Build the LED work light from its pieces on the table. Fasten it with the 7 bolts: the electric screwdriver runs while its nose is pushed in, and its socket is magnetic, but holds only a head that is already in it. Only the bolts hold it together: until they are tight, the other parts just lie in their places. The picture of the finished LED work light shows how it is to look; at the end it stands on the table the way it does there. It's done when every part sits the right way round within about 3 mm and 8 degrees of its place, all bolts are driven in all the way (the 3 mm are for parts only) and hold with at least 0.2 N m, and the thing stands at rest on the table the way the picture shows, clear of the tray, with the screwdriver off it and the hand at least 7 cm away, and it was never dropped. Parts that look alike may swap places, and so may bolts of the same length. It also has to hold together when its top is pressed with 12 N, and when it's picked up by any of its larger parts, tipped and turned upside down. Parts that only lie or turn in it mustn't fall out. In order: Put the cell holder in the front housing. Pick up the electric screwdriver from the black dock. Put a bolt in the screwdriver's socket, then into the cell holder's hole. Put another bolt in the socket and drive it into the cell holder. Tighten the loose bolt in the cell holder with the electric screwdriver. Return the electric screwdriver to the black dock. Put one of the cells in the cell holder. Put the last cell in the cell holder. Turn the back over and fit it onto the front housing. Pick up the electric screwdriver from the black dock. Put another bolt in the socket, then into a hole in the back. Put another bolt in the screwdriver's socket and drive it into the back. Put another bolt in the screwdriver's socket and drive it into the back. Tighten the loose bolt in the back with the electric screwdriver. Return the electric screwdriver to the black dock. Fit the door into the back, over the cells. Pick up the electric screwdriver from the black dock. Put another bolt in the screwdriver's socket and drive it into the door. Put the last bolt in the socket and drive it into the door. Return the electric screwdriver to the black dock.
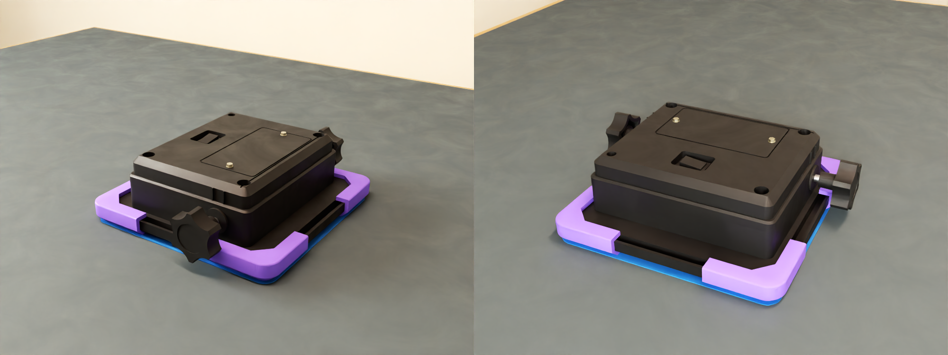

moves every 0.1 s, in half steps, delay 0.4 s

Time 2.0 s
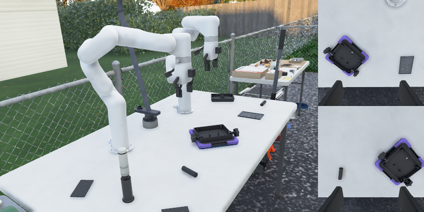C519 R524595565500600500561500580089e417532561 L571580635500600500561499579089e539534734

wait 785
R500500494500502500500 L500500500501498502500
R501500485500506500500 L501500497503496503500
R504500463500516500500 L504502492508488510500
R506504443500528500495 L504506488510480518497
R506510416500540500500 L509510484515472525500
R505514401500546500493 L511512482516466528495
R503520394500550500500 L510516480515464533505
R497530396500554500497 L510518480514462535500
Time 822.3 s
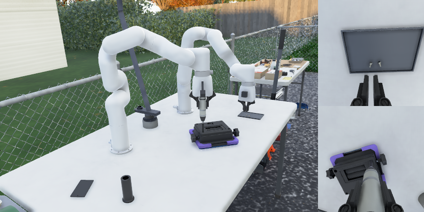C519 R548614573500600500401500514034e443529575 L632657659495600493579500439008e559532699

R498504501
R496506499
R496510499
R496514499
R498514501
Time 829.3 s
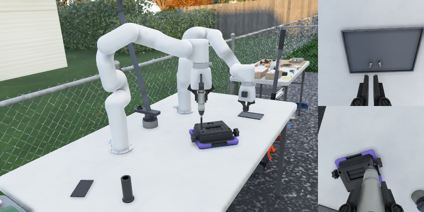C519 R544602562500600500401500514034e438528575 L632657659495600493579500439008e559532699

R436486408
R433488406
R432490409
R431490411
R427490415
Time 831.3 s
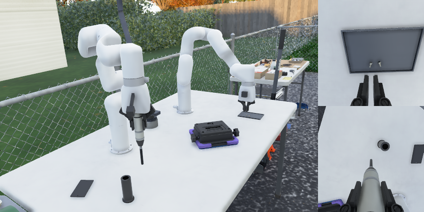C519 R470597476500600500401500513034e427529574 L632657659495600493579500439008e559532699

R492498496
hold
hold
hold
hold
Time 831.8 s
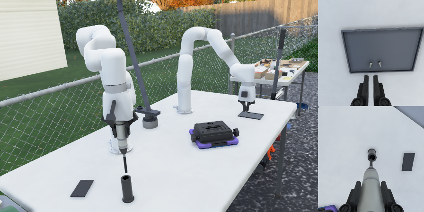C519 R457599468500600500401500513034e429529571 L632657659495600493579500439008e559532699

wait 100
R500500500
R500504500
R497514499
R497528499
R497542499497500499500
R497552499
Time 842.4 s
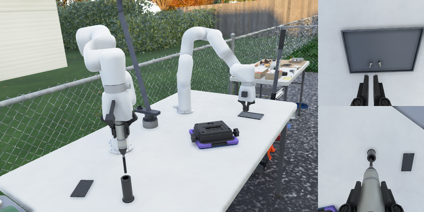C519 R457599468500600500401500513034e429529571 L632657659495600493579500439008e559532699

R497558499
R498564501
R499564503
R498554501
R500542500
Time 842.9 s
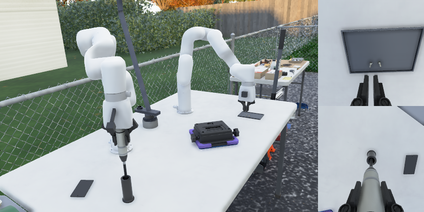C519 R457607468500600499401500513034e429529570 L632657659495600493579500439008e559532699

R500532500
R498520501
R498512501
R500506500
hold
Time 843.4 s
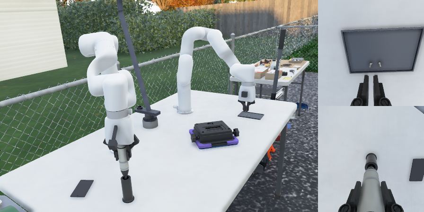C519 R456623468500600499401500513034e432529567 L632657659495600493579500439008e559532699

hold
hold
hold
hold
hold
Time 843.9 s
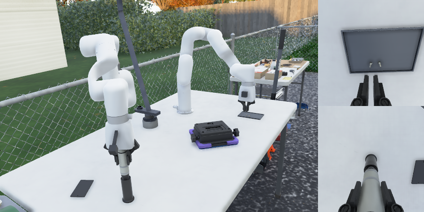C519 R456626468500600499401500513034e433529566 L632657659495600493579500439008e559532699

hold
hold
R500500500
R500504500
hold
R498502501
R500500500500500500524
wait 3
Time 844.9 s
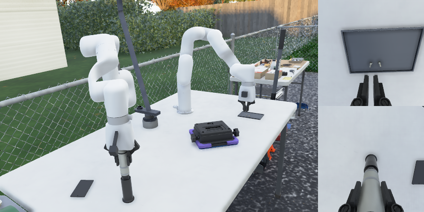C519 R456627468500600499401500513034e433529566 L632657659495600493579500439008e559532699

hold
hold
hold
hold
hold
hold
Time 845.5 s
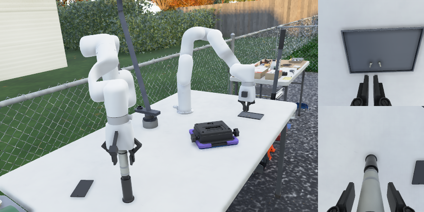C519 R456627468500600499401500513058e433529566 L632657659495600493579500439008e559532699

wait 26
R498494501
R498488501
R499470498
R502456499
R499436498
R494426500500500500505e474500517
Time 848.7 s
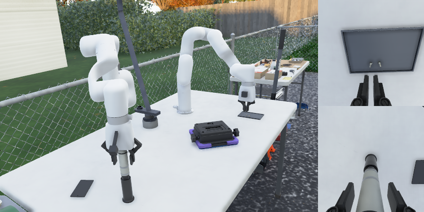C519 R456627468500600499401500513058e433529566 L632657659495600493579500439008e559532699

R482420497
R467422496
R447428499
R427440501502500499504
R413472510503498501500
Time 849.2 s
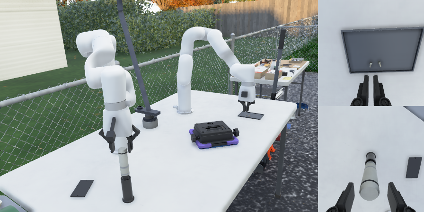C519 R455612468501600498401501513058e429529570 L632657659495600493579500439008e559532699

R407500518503498501503
R408536528
R415558535
R427574539501500502503
R435582540500500500506
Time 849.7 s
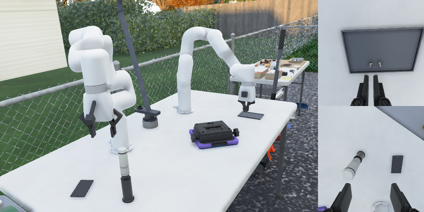C519 R439599469500600499401501512068e424529574 L632657659495600493579500439008e559532699

R445590544
R446592547
R456594551
R462596551
R470598550501498502500e495502504
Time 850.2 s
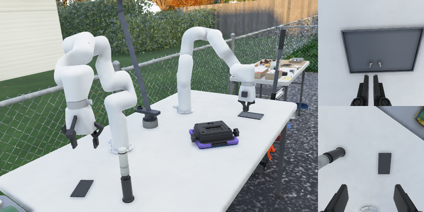C519 R419616478501600500401500512076e417531582 L632657659495600493579500439008e559532699

R476594548499498503505
R486588547
R489572537
R492544521500500500496
R494524515
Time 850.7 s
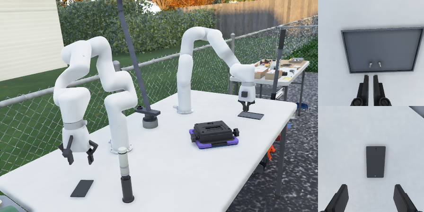C519 R408640491500600501401500511076e416532585 L632657659495600493579500439008e559532699

R499508503
R501504502498500501507
hold
R500498500500500500500
R500500500
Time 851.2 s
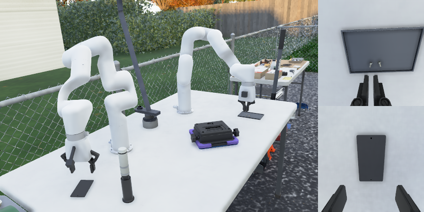C519 R406653498500600501401500511081e417531582 L632657659495600493579500439008e559532699

hold
hold
hold
hold
hold
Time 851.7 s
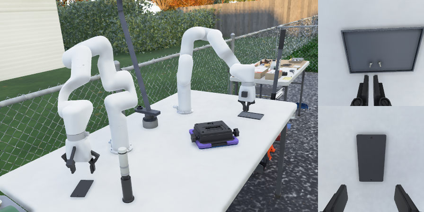C519 R406653498500600500401500511078e417531582 L632657659495600493579500439008e559532699

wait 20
R500504500
R499510498
R499526498
R499540498
R500548500
R499544498
R497534499
R498524501
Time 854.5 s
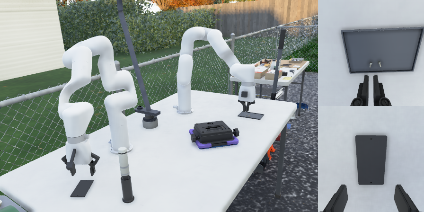C519 R406657497500600501401500511078e419530578 L632657659495600493579500439008e559532699

R499516498
R501510497
R501506497
hold
hold
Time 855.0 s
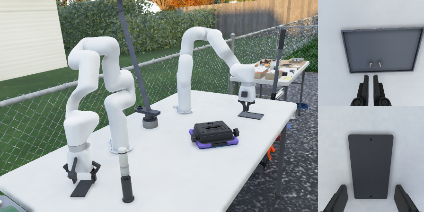C519 R406666497500600501401500511078e430529562 L632657659495600493579500439008e559532699

hold
R500500500500500500460
R500500500500500500460
R500500500500500500460
R500500500500500500460
R500500500500500500460
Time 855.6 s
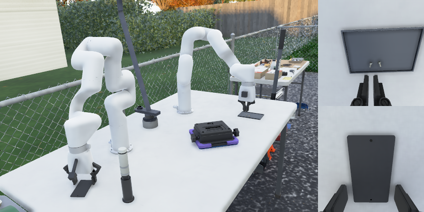C519 R406667497500600500401500511078e435530559 L632657659495600493579500439008e559532699

R500500500500500500490
R500500500500500500490
R500500500500500500490
hold
hold
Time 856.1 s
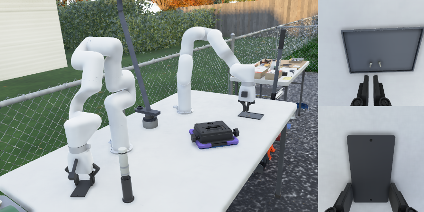C519 R406667497500600500401500511061e435530559 L632657659495600493579500439008e559532699

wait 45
R500498500
R500494500
R504486501
R509476503500498500500
R514466504499494498500
R527448504499488498500
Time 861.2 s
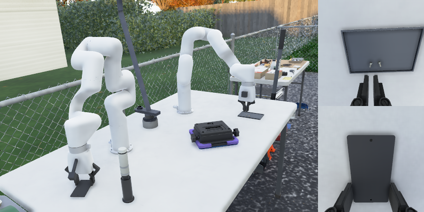C519 R406666497500600500401500511061e434530560 L632657659495600493579500439008e559532699

R544432504502482499500
R561420511501476502500e444528609
R574418520503472501500
R580422524502470499500
R587426528504468499500
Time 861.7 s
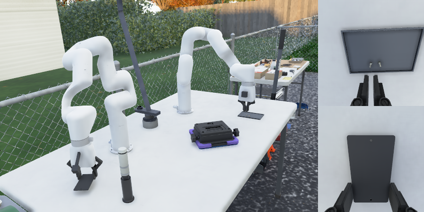C519 R410658498501600499400501505061e419530575 L632657659495600493579500439008e559532699

R593434532504468499500
R598438535502468499500
R601446538502468499500
R604448539502468499500
R601456542504468499500e468510479
